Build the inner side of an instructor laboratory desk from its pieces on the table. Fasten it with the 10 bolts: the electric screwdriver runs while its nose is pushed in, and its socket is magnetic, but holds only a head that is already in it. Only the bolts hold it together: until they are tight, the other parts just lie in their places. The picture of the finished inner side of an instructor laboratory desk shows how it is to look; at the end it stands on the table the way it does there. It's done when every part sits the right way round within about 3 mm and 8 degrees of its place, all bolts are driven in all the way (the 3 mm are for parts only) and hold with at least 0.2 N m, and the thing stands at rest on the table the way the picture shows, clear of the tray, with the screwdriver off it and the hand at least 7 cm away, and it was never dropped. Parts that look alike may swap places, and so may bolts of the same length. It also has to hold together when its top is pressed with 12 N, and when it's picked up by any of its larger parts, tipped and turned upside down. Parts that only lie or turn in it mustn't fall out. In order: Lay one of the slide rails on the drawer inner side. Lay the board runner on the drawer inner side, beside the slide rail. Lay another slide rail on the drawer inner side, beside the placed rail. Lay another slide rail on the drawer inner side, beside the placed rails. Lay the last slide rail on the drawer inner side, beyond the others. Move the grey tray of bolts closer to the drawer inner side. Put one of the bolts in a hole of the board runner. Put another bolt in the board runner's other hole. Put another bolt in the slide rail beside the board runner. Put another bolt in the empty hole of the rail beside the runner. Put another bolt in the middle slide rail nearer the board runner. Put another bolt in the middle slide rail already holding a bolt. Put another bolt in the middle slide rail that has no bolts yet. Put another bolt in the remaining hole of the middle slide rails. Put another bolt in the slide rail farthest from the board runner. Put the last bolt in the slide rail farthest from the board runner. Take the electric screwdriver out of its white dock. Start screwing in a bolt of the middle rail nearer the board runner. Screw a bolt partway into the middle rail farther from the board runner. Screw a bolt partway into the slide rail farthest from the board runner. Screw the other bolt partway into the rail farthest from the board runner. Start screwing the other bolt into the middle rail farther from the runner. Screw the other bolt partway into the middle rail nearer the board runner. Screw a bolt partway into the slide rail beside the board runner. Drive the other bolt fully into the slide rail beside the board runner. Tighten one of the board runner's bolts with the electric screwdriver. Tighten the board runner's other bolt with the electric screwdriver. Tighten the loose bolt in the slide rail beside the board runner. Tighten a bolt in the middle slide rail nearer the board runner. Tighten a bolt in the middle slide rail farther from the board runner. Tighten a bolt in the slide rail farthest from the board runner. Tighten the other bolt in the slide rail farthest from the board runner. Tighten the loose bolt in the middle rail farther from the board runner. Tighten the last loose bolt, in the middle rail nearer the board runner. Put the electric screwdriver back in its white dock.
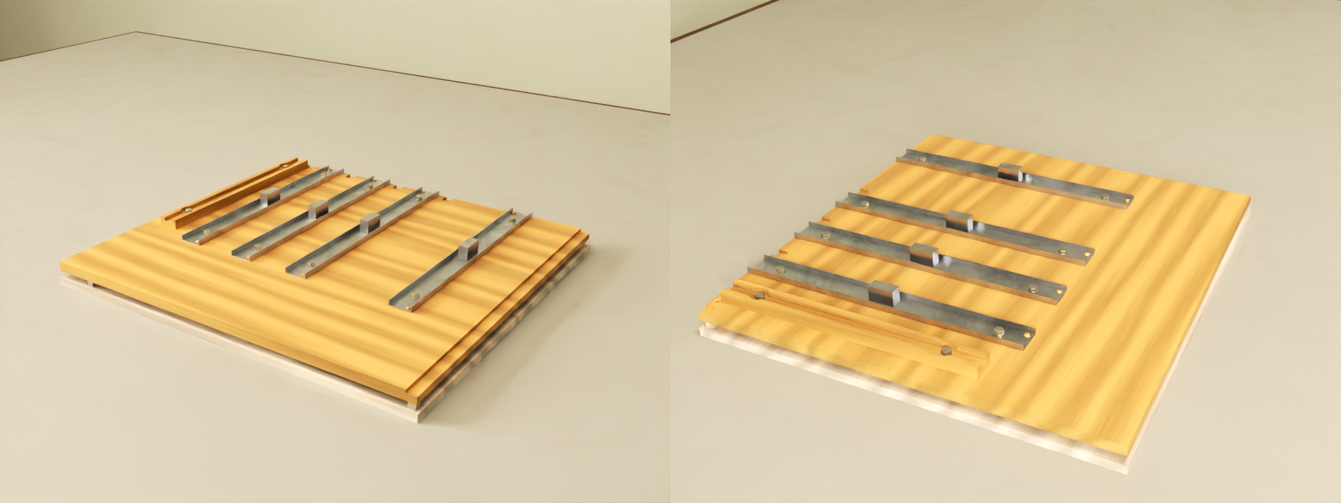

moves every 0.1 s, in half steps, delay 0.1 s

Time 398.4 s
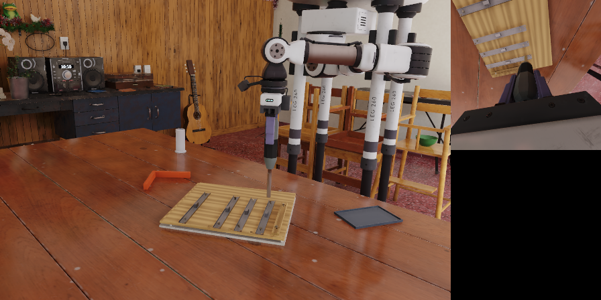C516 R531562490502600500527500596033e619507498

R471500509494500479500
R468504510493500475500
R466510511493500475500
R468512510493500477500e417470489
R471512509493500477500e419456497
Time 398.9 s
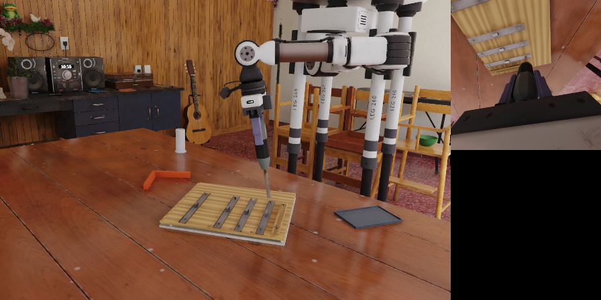C516 R523564492522597494527500596033e599500494

R477508507495500481500
R482504505496500484500
R489506504496500491500e465494498
R493504503498500494500
hold
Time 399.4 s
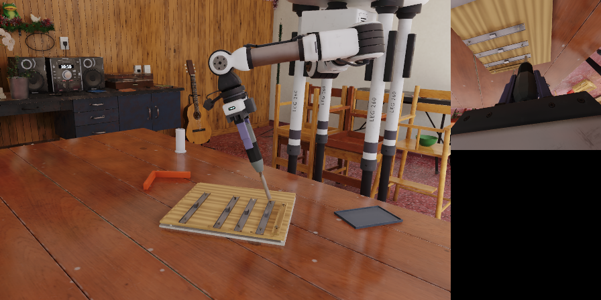C516 R519566494535593490527500596033e586496494

R500502500
hold
hold
hold
hold
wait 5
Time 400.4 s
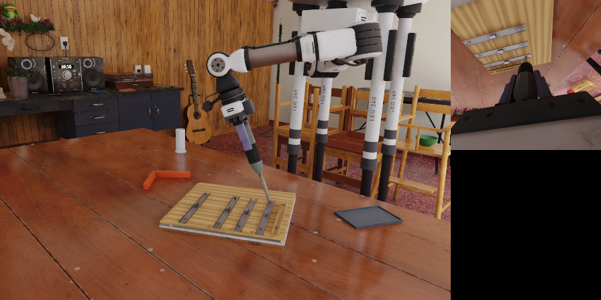C516 R518567494536593490527500596033e586496494

R500500500
R503502501
R503504501
R502502499
hold
hold
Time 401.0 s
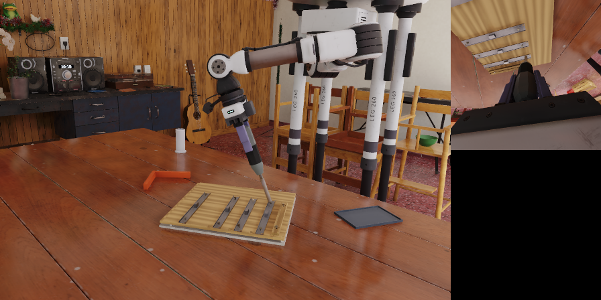C516 R519568494536593490527500596033e587497494

hold
hold
hold
hold
hold
